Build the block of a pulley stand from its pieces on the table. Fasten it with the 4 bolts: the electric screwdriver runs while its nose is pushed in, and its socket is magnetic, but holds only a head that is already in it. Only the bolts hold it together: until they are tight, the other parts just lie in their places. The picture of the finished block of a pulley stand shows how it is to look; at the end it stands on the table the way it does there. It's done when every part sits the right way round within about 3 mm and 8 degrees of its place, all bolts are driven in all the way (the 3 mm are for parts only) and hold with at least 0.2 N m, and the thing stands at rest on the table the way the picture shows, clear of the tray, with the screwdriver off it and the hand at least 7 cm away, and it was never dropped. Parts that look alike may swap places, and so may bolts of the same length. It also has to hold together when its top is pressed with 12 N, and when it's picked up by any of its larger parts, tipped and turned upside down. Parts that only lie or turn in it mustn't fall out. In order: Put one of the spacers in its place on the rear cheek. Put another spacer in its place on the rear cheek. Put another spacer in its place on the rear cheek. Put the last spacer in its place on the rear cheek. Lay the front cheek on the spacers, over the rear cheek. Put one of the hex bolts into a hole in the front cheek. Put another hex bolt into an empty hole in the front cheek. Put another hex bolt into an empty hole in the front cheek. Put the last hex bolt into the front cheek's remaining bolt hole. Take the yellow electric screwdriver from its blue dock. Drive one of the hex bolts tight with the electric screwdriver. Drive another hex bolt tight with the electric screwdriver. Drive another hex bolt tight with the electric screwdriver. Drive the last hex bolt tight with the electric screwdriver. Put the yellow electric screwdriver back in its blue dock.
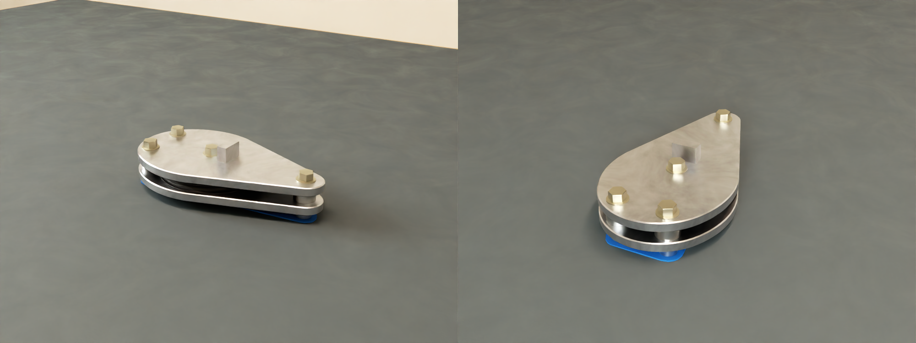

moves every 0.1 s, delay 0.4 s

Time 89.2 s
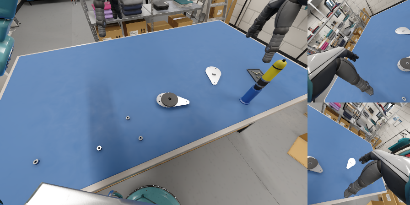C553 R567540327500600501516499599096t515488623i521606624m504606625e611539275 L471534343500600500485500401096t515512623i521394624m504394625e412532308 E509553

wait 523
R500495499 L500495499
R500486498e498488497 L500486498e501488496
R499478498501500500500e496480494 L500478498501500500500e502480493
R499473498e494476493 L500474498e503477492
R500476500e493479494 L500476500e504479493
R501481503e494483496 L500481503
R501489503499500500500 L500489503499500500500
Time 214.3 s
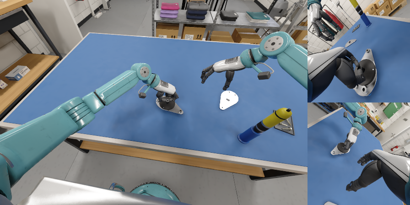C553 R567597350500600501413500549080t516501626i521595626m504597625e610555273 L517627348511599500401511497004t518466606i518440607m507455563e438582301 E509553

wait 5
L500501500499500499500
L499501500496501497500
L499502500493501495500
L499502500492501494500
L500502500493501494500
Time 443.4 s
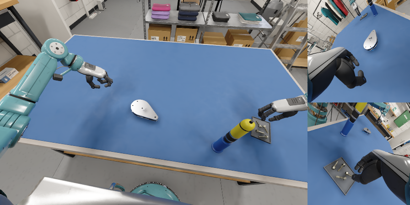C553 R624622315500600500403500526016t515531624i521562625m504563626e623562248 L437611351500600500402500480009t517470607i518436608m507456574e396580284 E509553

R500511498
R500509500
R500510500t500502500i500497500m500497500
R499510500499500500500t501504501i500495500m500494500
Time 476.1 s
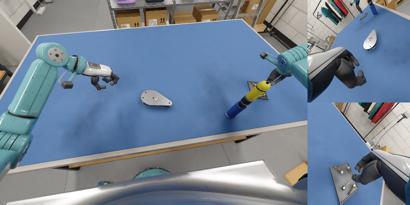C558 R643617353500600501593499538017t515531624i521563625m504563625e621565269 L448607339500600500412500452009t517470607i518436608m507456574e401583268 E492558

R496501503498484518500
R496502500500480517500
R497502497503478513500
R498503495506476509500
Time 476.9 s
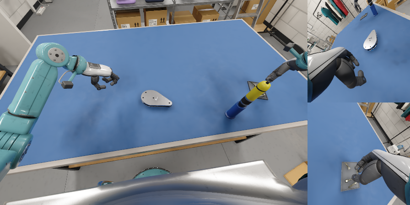C558 R639612353468594490566530569017t515531624i521563625m504563625e622561271 L448607339500600500412500452009t517470607i518436608m507456574e401583268 E492558

R497505494509477492500
R497506494509478489500e506496484
R496507495508481487500
R496506497507485486500
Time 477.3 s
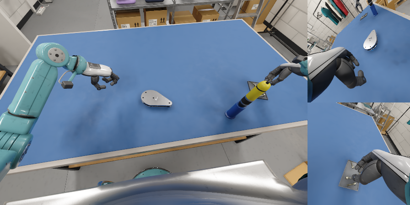C558 R638614350471595492538519590017t515531624i521563625m504563625e625561264 L448607339500600500412500452009t517470607i518436608m507456574e401583268 E492558

R497505499505489488500
R498503499503493491500
hold
R500500499500499499500
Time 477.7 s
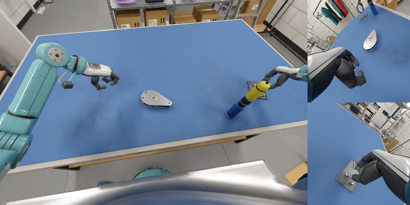C558 R637617348489599497511504599017t515531624i521563625m504563625e628560257 L448607339500600500412500452009t517470607i518436608m507456574e401583268 E492558

R500500500
hold
R500501500500500500500
hold
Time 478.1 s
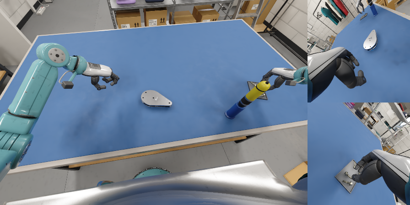C558 R637618348500600501503499600017t515531624i521563625m504563625e629559254 L448608339500600500412500452009t517470607i518436608m507456574e401583268 E492558

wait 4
R498504500
R495509499
R491515499
R489518500500499500500
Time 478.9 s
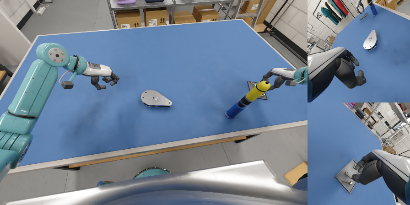C558 R637618348500600501502499600017t515531624i521563625m504563625e629559254 L448608339500600500412500452009t517470607i518436608m507456574e401583268 E492558

R491517500
R495513500
R498510500
R499508500
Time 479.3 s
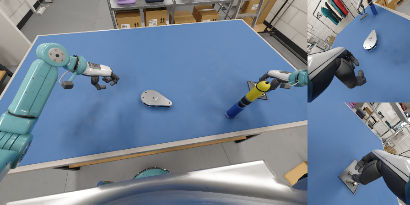C558 R635623348500600501502499600017t515531624i521563625m504563625e628561254 L448608339500600500412500452009t517470607i518436608m507456574e401583268 E492558

R500505500
hold
hold
hold
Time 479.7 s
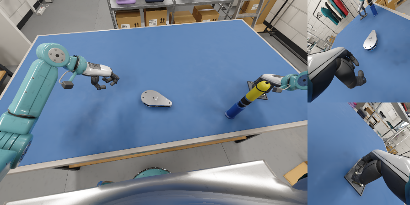C558 R633628348500600500502500600017t515531624i521563625m504563625e626565254 L448608339500600500412500452009t517470607i518436608m507456574e401583268 E492558

hold
hold
R500501500
R501502501
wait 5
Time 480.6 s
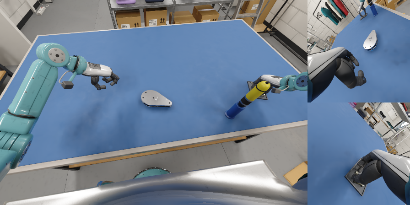C558 R633629348500600501502499600017t515530624i521563625m504563625e626566255 L448608339500600500412500452009t517470607i518436608m507456574e401583268 E492558

Rt499501500
R500501499
R500500499t500503500i500498500m500497500
Rt500505500i500496500m500495500
Ri500496500m500495500
Rt500501500i500499500m500499500
Rt500503499i500498499m500499499
Rt500504499m500499499
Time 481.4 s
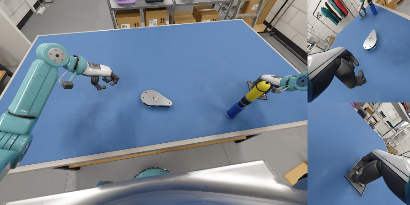C558 R633629348500600500502500600016t515531624i521562625m504562625e626565254 L448608339500600500412500452009t517470607i518436608m507456574e401583268 E492558

hold
hold
hold
R500501500t500502500
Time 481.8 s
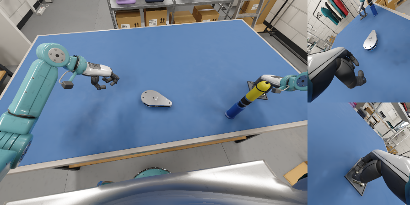C558 R633629348500600501502499600009t515535624i521559625m504559625e626565254 L448608339500600500412500452009t517470607i518436608m507456574e401583268 E492558

hold
R500502500
Rt500502499i500498500m500498500
hold
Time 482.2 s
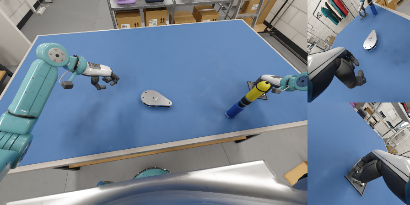C558 R633629348500600501502499600007t515536624i521558625m504558625e626565254 L448608339500600500412500452009t517470607i518436608m507456574e401583268 E492558

hold
hold
hold
hold
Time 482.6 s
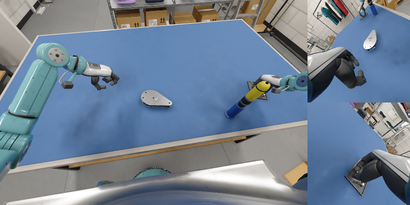C558 R633629348500600501502499600007t515536624i521558625m504558625e626565255 L448608339500600500412500452009t517470607i518436608m507456574e401583268 E492558

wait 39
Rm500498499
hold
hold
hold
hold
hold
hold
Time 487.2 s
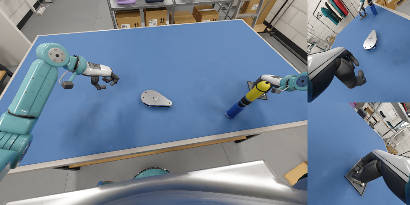C558 R633629348500600501502499600006t515536624i521558625m504557625e626565255 L448608339500600500412500452009t517470607i518436608m507456574e401583268 E492558

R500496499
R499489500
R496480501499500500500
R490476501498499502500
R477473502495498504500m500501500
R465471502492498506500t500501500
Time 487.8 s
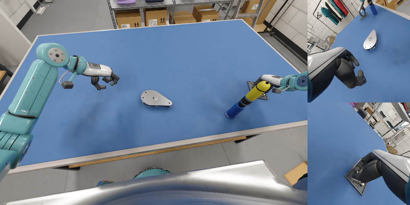C558 R633628348500600500502500600006t515536624i521558625m504557625e626565254 L448608339500600500412500452009t517470607i518436608m507456574e401583268 E492558

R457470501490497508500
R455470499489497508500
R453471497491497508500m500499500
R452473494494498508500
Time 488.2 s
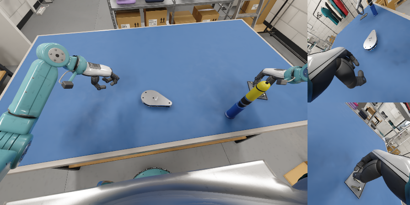C558 R626618349497600496500504600003t516538623i521557625m504556624e628560255 L448607339500600500412500452009t517470607i518436608m507456574e401583268 E492558

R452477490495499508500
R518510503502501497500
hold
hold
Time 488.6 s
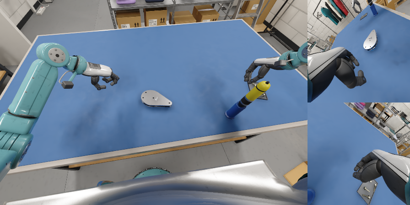C558 R606605347486597482495517598003t516539623i521557625m504557624e627558261 L448608339500600500412500452009t517470607i518436608m507456574e401583268 E492558

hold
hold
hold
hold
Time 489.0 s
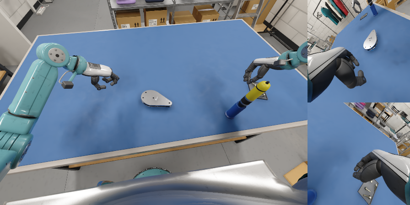C558 R608607347487598483496517598003t516539623i521557625m504556624e627558261 L448607339500600500412500452009t517470607i518436608m507456574e401583268 E492558

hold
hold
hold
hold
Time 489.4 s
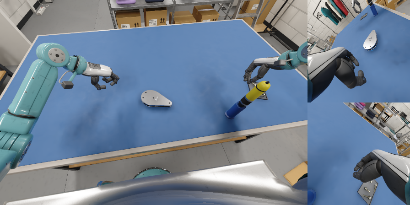C558 R608607347487598483496516599003t516539623i521557625m504556624e627558261 L448608339500600500412500452009t517470607i518436608m507456574e401583268 E492558

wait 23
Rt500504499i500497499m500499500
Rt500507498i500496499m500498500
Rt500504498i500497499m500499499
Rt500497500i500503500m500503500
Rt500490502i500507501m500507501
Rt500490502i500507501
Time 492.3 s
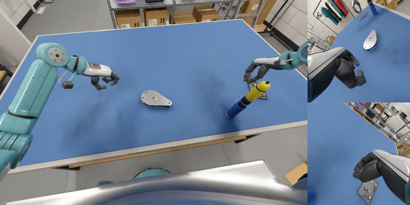C558 R608607348487598483496516599000t516541623i521555624m504556624e627558261 L448608339500600500412500452009t517470607i518436608m507456574e401583268 E492558

Ri500505501m500504501
Ri500501501
Rt500496500i500503500m500503500
hold
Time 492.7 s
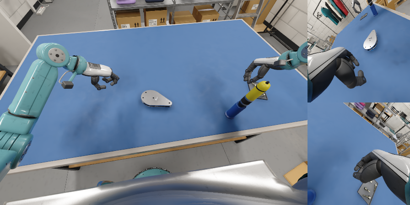C558 R608607348487598483496516599007t515537623i521559624m504559625e627558261 L448608339500600500412500452009t517470607i518436608m507456574e401583268 E492558

Ri500502500
hold
hold
hold
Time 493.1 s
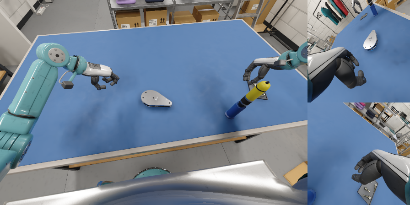C558 R608607348487598483496516599017t515531624i521563625m504563625e627558261 L448608339500600500412500452009t517470607i518436608m507456574e401583268 E492558

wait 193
R504501500
R508503500501499499500i500499500m500499500
R517507499503499498500t500502500i500498500
R526511499505499496500t500506499i500496499m500498499
R536514500507499495500t501510498i500494498m500497499
R542517501508499495500i500495498m500497499
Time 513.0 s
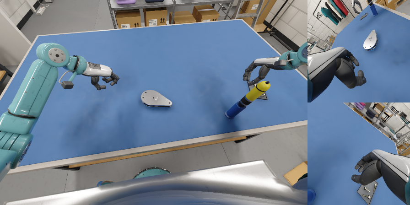C558 R609607348488598483496516599020t515529624i521564625m504564625e627558261 L448608339500600500412500452009t517470607i518436608m507456574e401583268 E492558

R543517501507499495500t500496501i500503501m500501501
R539516501507499495500t499493502
R529512501505499496500
R519508500503500497500
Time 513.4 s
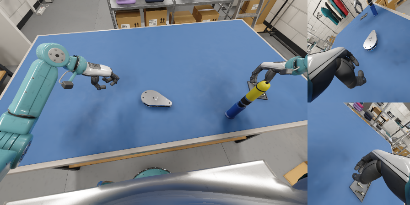C558 R621612348493599491495509599009t516536623i521559624m504562624e628557257 L448608339500600500412500452009t517470607i518436608m507456574e401583268 E492558

R509503500502500498500
R503501500
hold
hold
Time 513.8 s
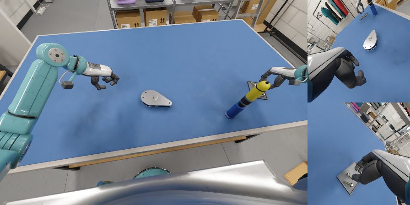C558 R636617348499600499493501600016t515531624i521563625m504563625e628560255 L448608339500600500412500452009t517470607i518436608m507456574e401583268 E492558

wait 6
R498503500
R494508500500501500500
R490514500
R488518500500501500500
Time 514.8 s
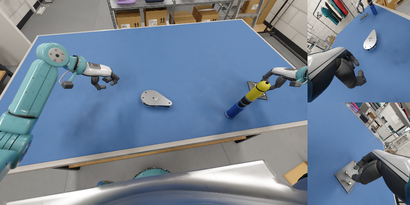C558 R638618348500600500493500600017t515531624i521563625m504563625e628561255 L448608339500600500412500452009t517470607i518436608m507456574e401583268 E492558

R490517500500501500500
R495513500
R499509500
R500509500
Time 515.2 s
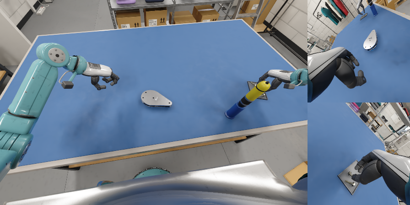C558 R635622348500600500494500600017t515531624i521563625m504563625e627562255 L448608339500600500412500452009t517470607i518436608m507456574e401583268 E492558

R500507500
hold
hold
hold
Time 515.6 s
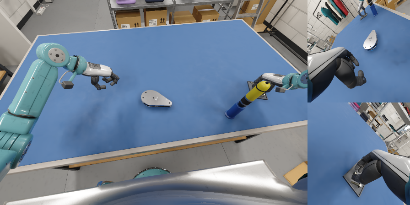C558 R633627348500600500495500600017t515531624i521563625m504563625e626565255 L448608339500600500412500452009t517470607i518436608m507456574e401583268 E492558

hold
hold
hold
R501501501
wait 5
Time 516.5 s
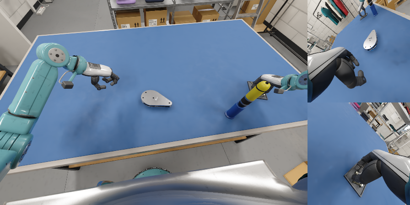C558 R633629349500600500495500600017t515531624i521563625m504563625e625567255 L448608339500600500412500452009t517470607i518436608m507456574e401583268 E492558

hold
R500501500
R500502501
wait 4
Rt500501500
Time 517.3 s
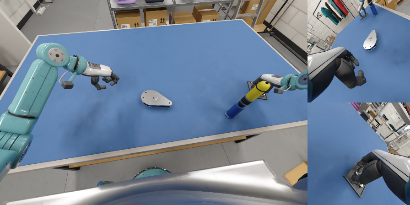C558 R633629349500600500495500600018t515530624i521563625m504563625e625567256 L448608339500600500412500452009t517470607i518436608m507456574e401583268 E492558

hold
R500501499
R499500498t500504500i500497500m500497500
R499500498t500506500i500495500m500495500
Rt500503500i500497500m500497500
Rt501505499i500497499m500498499
Rt500504499i500497499m500498499
hold
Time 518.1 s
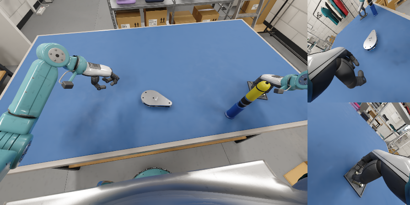C558 R633629348500600500495500600014t515532624i521561625m504561626e625567255 L448608339500600500412500452009t517470607i518436608m507456574e401583268 E492558

hold
R500501500i500499500
R500502500
hold
